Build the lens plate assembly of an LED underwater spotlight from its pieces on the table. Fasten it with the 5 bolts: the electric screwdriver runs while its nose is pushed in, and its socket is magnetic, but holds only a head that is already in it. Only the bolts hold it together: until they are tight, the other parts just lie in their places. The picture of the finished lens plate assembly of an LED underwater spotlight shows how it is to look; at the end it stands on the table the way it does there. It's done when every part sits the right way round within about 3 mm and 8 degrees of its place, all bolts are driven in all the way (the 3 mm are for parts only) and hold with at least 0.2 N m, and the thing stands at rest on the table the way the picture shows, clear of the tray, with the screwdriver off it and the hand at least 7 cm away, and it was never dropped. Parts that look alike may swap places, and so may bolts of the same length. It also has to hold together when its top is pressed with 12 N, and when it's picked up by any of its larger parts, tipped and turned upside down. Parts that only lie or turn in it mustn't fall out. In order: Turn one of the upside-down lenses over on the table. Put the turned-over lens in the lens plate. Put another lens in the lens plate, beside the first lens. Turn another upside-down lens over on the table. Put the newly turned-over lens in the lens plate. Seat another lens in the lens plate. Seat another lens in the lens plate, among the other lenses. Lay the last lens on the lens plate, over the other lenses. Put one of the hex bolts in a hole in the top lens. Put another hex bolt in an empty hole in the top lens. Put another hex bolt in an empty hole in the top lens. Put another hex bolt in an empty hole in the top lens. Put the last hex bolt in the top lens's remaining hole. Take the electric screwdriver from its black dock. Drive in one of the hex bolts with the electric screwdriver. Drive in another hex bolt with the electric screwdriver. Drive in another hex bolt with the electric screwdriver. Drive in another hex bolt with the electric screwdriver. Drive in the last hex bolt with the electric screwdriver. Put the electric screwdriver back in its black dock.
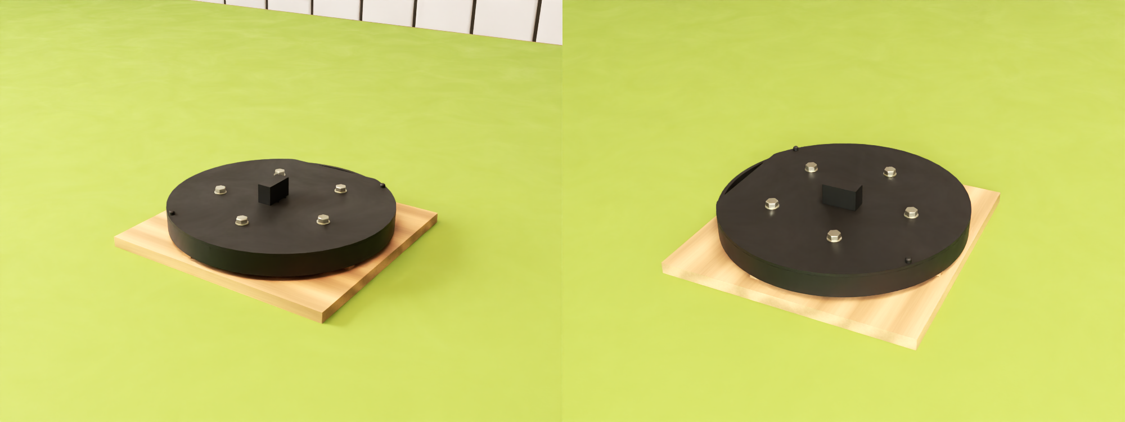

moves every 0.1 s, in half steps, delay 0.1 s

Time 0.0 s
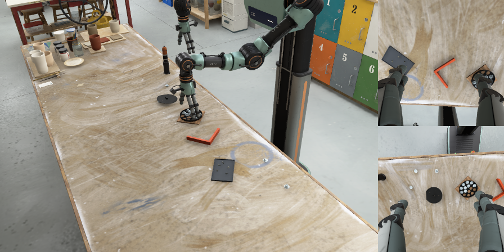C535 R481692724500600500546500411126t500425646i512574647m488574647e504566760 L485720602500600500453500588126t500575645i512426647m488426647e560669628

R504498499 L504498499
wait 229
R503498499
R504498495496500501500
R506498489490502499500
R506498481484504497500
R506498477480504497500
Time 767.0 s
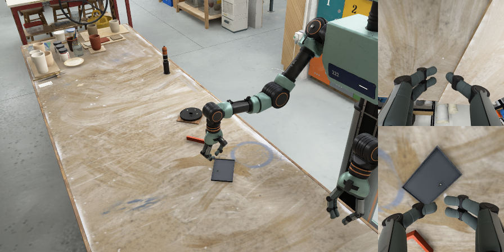C535 R512756559500600500422500438012t500485629i512514631m488514631e583701595 L602720436473593474562496421017t500518646i512484646m488484646e685707466

R500524500
R500540500
R500548500
R502550501
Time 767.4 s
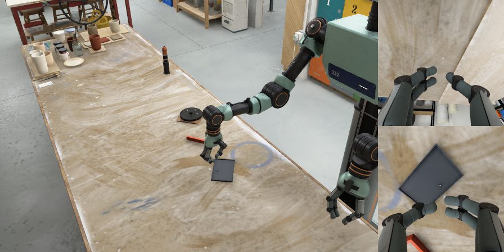C535 R511761559500600500422500438012t500485629i512514631m488514631e582701595 L602720436473593474562496421017t500518646i512484646m488484646e685707466

R499544502
R499528502
R499512502
R502502501
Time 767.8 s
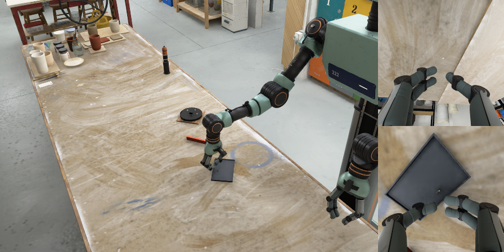C535 R511771559501600500422501438012t500485629i512514631m488514631e581700594 L602720436473593474562496421017t500518646i512484646m488484646e685707466

hold
hold
hold
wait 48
R506498496500510500500
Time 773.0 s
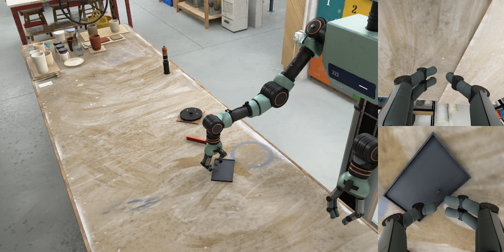C535 R511771558500600500422500438012t500485629i512514631m488514631e581700594 L602720436473593474562496421017t500518646i512484646m488484646e685707466

R512498489500522500500
R520500479499538502500
R526502471499550502500
R525504475500546500500
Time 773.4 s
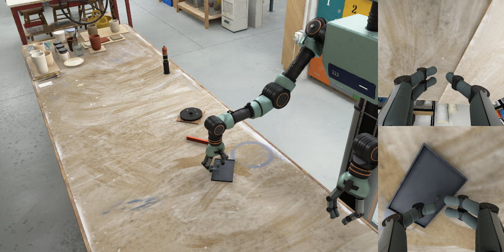C535 R514771555500600500411500454012t500485629i512514631m488514631e583701593 L602720436473593474562496421017t500518646i512484646m488484646e685707466

R517508487500528500500
R508512494500512500500
R504514499
R505508504
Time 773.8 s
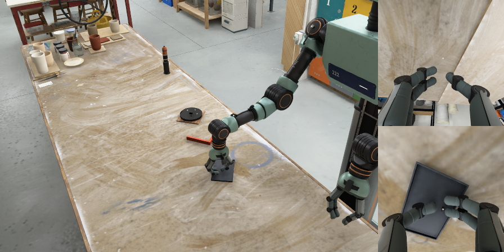C535 R517774552500600500404500472012t500485629i512514631m488514631e585702591 L602720436473593474562496421017t500518646i512484646m488484646e685707466

R511506506
R515502507
R517498506
R515494507
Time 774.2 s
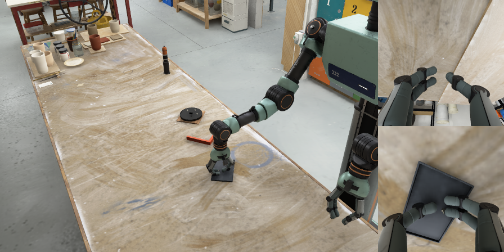C535 R519775553500600500404500471012t500485629i512514631m488514631e587703591 L602720436473593474562496421017t500518646i512484646m488484646e685707466

R509486505
R502482507
R496482511
R486486523
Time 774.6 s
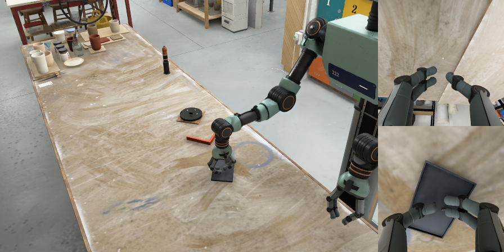C535 R520773554500600500404500471012t500485629i512514631m488514631e589705592 L602720436473593474562496421017t500518646i512484646m488484646e685707466

R479490533
R477494532
R484498524
R492498516
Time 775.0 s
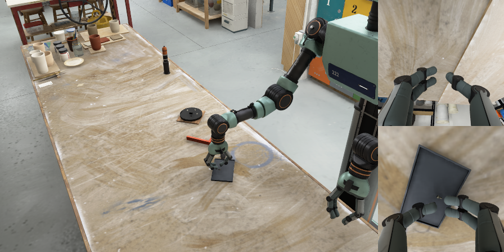C535 R516771559500600500404500471012t500485629i512514631m488514631e587704595 L602720436473593474562496421017t500518646i512484646m488484646e685707466

hold
hold
hold
hold
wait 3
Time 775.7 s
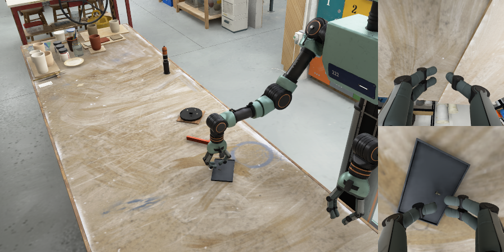C535 R515771560500600500404500471012t500485629i512514631m488514631e586704596 L602720436473593474562496421017t500518646i512484646m488484646e685707466

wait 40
R502500501500502500500
R505502497500504500500
R508504494498508499500
R513508494498514499500
R513510494500518500500
